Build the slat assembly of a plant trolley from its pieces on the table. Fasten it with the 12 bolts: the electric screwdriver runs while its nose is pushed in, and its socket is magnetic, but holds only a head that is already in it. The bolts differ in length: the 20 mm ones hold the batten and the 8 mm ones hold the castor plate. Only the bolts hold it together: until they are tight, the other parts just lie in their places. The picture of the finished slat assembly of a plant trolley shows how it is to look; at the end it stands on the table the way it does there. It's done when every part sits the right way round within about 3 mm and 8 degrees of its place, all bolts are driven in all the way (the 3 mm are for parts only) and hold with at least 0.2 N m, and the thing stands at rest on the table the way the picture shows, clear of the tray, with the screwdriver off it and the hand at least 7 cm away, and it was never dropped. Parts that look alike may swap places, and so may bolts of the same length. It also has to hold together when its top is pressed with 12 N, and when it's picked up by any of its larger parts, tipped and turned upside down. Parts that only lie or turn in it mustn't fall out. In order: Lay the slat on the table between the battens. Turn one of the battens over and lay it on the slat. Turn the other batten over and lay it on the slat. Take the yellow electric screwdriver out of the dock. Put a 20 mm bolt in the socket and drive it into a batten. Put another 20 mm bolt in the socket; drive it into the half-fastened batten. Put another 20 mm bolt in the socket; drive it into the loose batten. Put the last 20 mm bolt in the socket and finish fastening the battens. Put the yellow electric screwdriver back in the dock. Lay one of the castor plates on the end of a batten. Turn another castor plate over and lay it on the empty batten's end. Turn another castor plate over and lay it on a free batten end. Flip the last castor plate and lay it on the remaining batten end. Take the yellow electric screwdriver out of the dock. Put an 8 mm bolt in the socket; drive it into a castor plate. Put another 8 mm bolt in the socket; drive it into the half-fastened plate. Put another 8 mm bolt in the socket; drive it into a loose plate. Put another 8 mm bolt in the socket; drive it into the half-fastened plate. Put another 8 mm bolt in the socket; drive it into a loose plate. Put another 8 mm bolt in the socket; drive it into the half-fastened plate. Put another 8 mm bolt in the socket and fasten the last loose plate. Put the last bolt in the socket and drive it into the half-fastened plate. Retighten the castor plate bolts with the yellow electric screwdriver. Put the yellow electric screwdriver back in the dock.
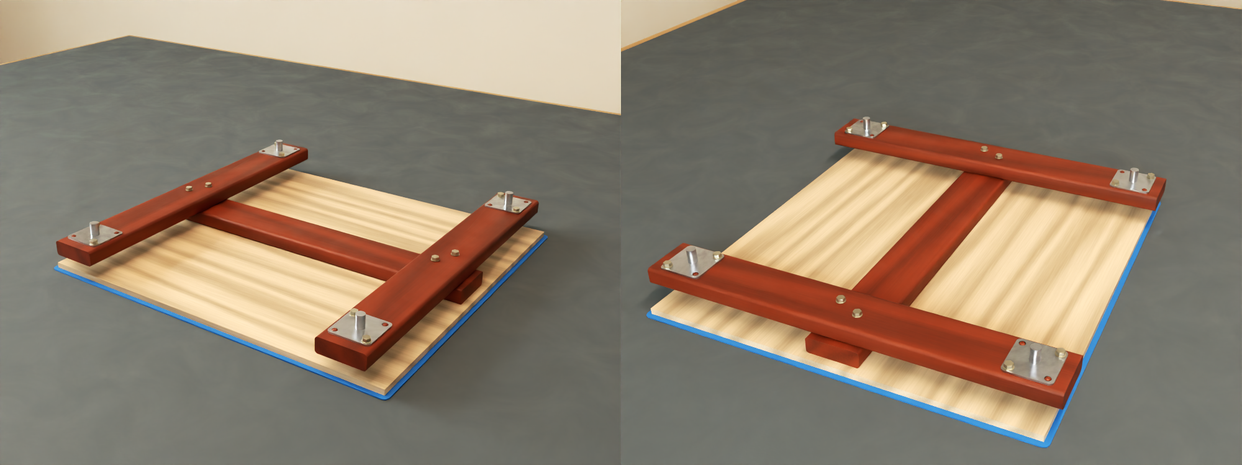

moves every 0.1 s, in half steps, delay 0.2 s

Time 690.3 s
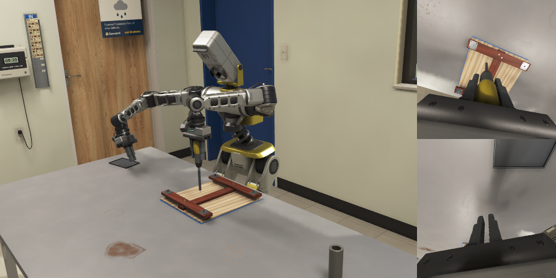C517 R393679760528592472554508584011e409617839 L481640640500600499429500570034e549586665

R446508552535582504500 L531516433
R444510553530582508500 L518520460
R446512552527582510500 L507520485
R448516550524580512500 L500512497
